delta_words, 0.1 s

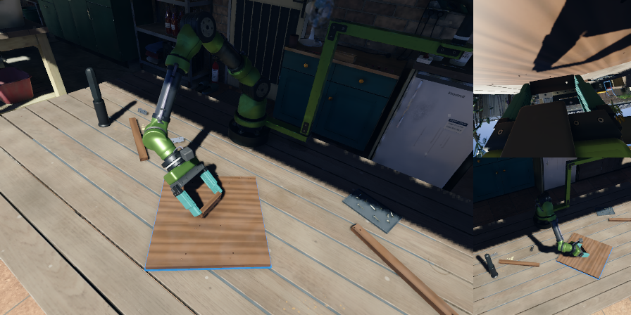R -40 540 483, 65 64 -40, 53 0 85, 84. Camera 593, 5 62 78, 100 -8 0

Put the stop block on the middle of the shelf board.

R right 2 up 4 near 3 tipaway 4 cw 5 tipleft 6 close 6
